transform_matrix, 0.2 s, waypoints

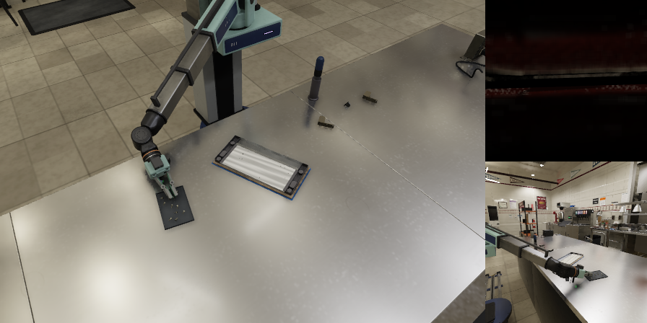R 694 -668 780, 93 -1 -38, 1 100 0, 6. Base. Camera 1354 -819 1647, -56 37 -74, 56 83 -1
matrix: -0.378 0.009 0.926 0.694 0.000 1.000 -0.009 -0.668 -0.926 -0.003 -0.378 0.780; gripper: 0.006
base: 0.000 0.000 0.000

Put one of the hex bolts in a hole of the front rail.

matrix: -0.379 -0.005 0.925 0.695 -0.005 1.000 0.003 -0.662 -0.925 -0.003 -0.379 0.787; gripper: 0.003
